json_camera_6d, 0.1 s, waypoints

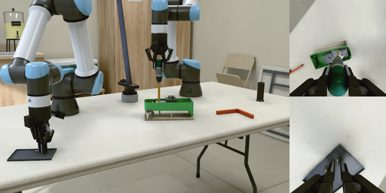R -366 177 1166, 0 98 21, 75 14 -65, 13. L 69 -151 1557, 0 98 22, -97 -5 24, 33. Camera 452, 0 -98 -21
{"right": {"position": [-0.366, 0.177, 1.166], "rotation": [0.667, -0.157, 0.729, 0.745, 0.141, -0.652], "gripper": 0.013}, "left": {"position": [0.069, -0.151, 1.557], "rotation": [-0.243, 0.209, -0.947, -0.970, -0.049, 0.238], "gripper": 0.033}}

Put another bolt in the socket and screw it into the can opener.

{"right": {"position": [-0.366, 0.177, 1.166], "rotation": [0.677, -0.154, 0.720, 0.736, 0.142, -0.662], "gripper": 0.008}, "left": {"position": [0.069, -0.150, 1.557], "rotation": [-0.240, 0.207, -0.948, -0.971, -0.047, 0.236], "gripper": 0.023}}
